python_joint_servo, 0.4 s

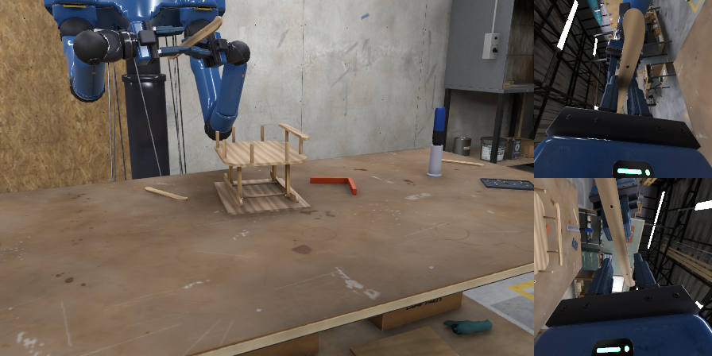R joints -10 58 58 97 -94 7, 636 106 438, -29 95 9, -30 -17 94, 38. L joints 13 21 130 66 -71 45, 578 133 425, 68 -73 8, 29 17 -94, 20. Torso joints 568. Base. Camera 1872 25 406, -94 23 -26, 24 97 0
right.servo_j([-0.174, 1.017, 1.013, 1.702, -1.638, 0.126])
right.gripper.move(0.038)
left.servo_j([0.229, 0.370, 2.270, 1.144, -1.244, 0.777])
left.gripper.move(0.020)
torso.move(0.568)
base.move(0.000, 0.000, 0.000)

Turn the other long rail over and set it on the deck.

right.servo_j([-0.198, 1.003, 1.041, 1.699, -1.620, 0.146])
left.gripper.move(0.000)
